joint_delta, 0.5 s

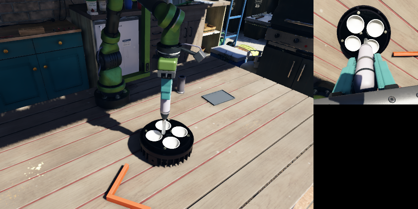R joints -7 14 -9 90 -24 91 105, 410 -5 246, 0 1 -100, 71 -71 -1, 32. Camera 861 -393 590, -66 51 -55, 59 80 4

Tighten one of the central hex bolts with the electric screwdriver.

R499499500509500490506468
